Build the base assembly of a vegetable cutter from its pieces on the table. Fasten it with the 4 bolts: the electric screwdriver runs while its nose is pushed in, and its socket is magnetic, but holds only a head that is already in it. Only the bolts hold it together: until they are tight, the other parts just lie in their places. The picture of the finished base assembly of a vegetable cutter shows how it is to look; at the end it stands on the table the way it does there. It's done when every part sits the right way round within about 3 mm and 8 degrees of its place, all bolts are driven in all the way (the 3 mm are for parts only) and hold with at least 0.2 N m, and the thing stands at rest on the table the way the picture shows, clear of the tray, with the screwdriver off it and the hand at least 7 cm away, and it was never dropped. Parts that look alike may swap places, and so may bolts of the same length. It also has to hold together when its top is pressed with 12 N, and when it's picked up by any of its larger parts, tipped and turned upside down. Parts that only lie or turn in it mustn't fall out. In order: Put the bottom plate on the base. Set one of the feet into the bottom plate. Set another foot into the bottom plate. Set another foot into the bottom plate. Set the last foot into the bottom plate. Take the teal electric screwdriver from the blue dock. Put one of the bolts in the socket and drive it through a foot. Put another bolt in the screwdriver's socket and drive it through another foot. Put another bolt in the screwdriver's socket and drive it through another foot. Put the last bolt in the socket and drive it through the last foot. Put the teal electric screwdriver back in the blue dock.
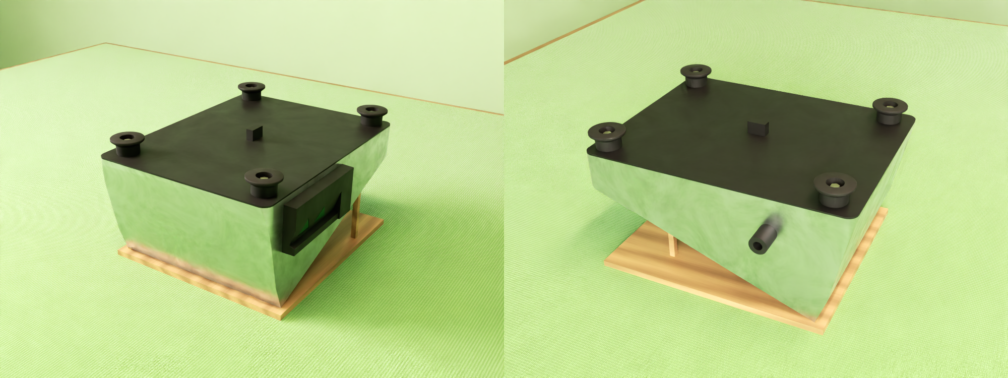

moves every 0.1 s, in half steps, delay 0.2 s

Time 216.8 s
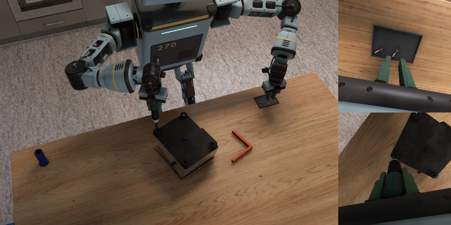C551 R481809501501600500598499478033e406767514 L630874568500600500596500526017e645779632

R580466511 L499522506500504500500
R595468514e589472478 L501516502500502500500
R600468513 L500512500
R600468513
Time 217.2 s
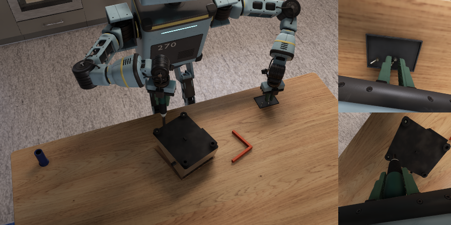C551 R496800503500600500598500478033e423761509 L629881571500600501598500520016e645781632

R598468514e596468498 L500502500500500500492
R598468514e595460507
R600468513
R597470513
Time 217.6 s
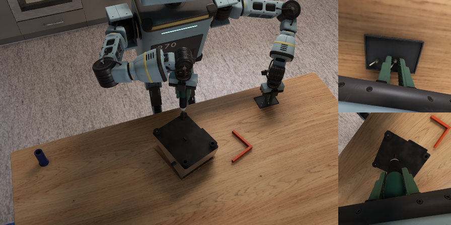C551 R517793506500600500598500478033e445754508 L629882571500600500598500519009e645781631

R592468514
R577474510 L500500503500500500497
R555482508 L499498506
R534488504
